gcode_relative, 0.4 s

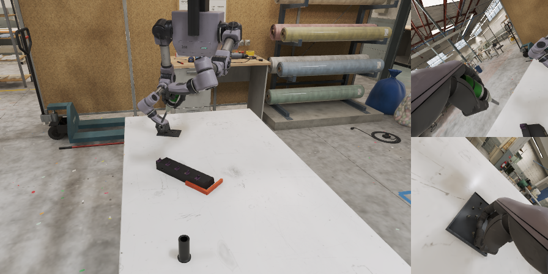R 229 -170 1, 9 5 -100, -15 99 4, 0, tips 15 40 108, 21 51 109, 5 44 69, -11 41 61, -27 38 56. L 648 51 383, -7 -43 -90, 8 90 -44, 29, tips 15 -24 124, 22 -68 125, 5 -67 125, -12 -43 56, -28 -40 51. Base. Camera 1798 491 831, -87 -21 -45, -24 97 2

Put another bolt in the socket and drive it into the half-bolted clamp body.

T1 G91 G1 X-0.2 Y0.5 Z13.3
T1 M100 (thumb) 0.1 2.1 -0.8
T1 M100 (index) 0.0 -1.3 -0.8
T1 M100 (middle) 0.0 1.1 -3.4
T1 M100 (ring) -0.2 1.4 -2.7
T1 M100 (little) -0.3 1.1 -3.0
T2 G91 G1 X0.0 Y0.0 Z0.0 A0.0 B0.0 C0.0 S13.6
T2 M100 (thumb) 0.9 -8.0 -4.1
T2 M100 (index) 0.0 3.9 -1.1
T2 M100 (middle) 0.0 4.9 -2.0
